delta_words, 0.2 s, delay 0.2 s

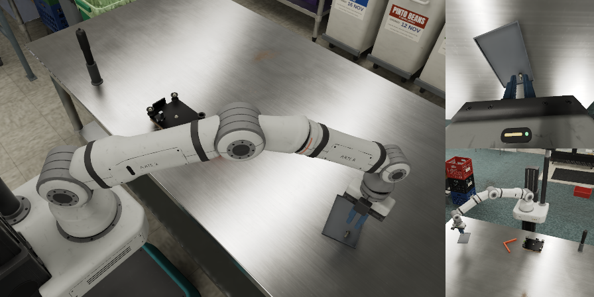R 350 871 493, -13 98 -11, 75 2 -66, 14. Base. Camera 923, -1 75 66, 100 1 0

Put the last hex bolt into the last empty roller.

R right 1 down 14 tipnear 1 cw 1 tipright 1 B500500500
